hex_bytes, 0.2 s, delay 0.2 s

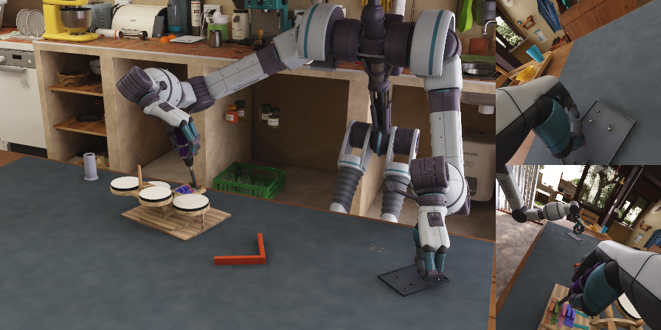R -180 594 1622, 25 97 -2, 72 -20 -66, 25, tips 21 35 153, 33 78 154, 9 82 154. L 427 758 1198, -3 100 -3, -4 3 100, 0, tips 24 -45 133, 27 -72 135, 8 -54 93. Base. Camera 1547, 0 37 93, 100 0 0

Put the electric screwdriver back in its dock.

800800800800800800EB4800800800800800800800800800800800800800800800FFF800800800800800800800800800800800800
